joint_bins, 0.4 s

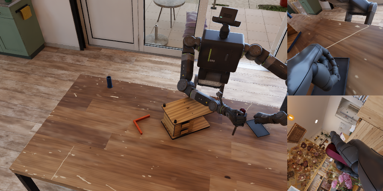R joints 56 -3 -48 67 14 2 117, 616 193 1123, 6 96 28, 99 -9 11, 0, tips 66 97 77, 21 33 81, 5 28 67, -11 26 61, -27 36 71. L joints 53 65 -70 85 114 -91 -99, 321 356 786, -23 4 -97, 45 89 -7, 0, tips 18 -41 106, 19 -54 107, 7 -45 62, -10 -43 56, -22 -42 51. Torso joints 285. Base. Camera 1574 -128 2065, -70 -20 -69, -27 96 -1

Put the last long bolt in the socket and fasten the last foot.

128 128 128 128 128 128 128 0 128 128 128 128 128 128 128 128 128 128 128 128 128 128 128 118 138 137 127 148 154 158 0 128 128 128 128 128 128 128 128 128 128 128 128 128 128 128 128 128 128 128
